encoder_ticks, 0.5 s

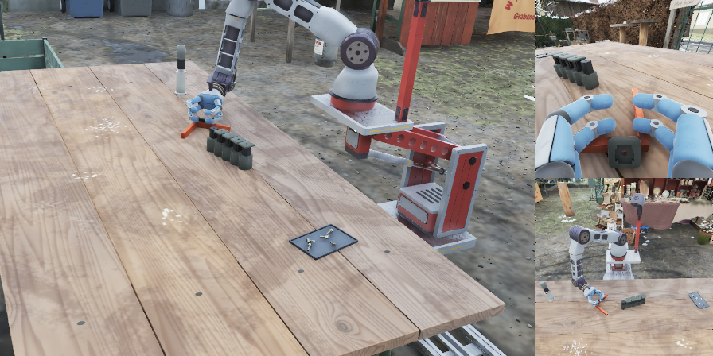R joints 42 60 110 86 75 -80, 820 -143 808, 63 73 -26, 76 -65 0, 24, tips 18 -20 131, 18 19 131, -18 19 131, -18 -20 131. Torso joints 380. Base. Camera 1541 1689 1544, -43 -79 -44, -89 45 7
2520,2732,3297,3030,2906,1143,24,18,-20,131,18,19,131,-18,19,131,-18,-20,131,380,0,0,2048

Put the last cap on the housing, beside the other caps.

2546,2731,3296,3005,2911,1145,11,18,-18,129,18,8,127,-18,9,128,-18,-9,128,380,0,0,2048
